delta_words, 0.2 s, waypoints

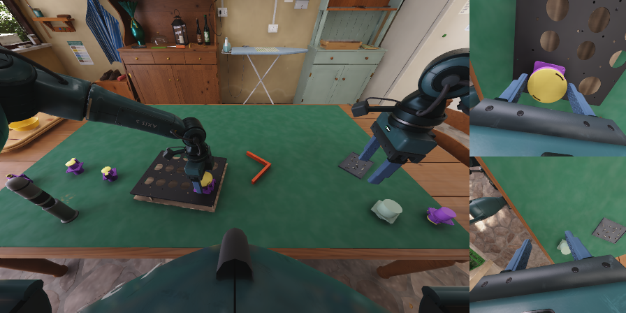R 331 284 257, 1 100 -1, 27 0 96, 67. L -112 449 344, 0 100 1, 16 -1 99, 78. Base. Head 0 44. Camera 526, 0 70 72, 100 0 0

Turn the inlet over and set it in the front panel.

R left 1 L left 1 up 37 away 1 tipaway 0 B500500500
